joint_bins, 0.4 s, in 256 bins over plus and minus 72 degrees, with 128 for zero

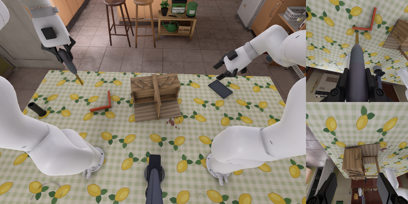R joints -5 -4 -12 122 34 77 61, 480 -326 254, 0 57 -82, -100 -1 0, 75. L joints 39 -10 -47 95 -3 110 14, 402 409 393, -30 -11 -95, 36 -93 0, 31. Camera -89 3 796, 55 2 -83, 4 -100 0

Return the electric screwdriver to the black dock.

128 128 128 128 128 128 128 214 109 126 118 130 134 121 161 3
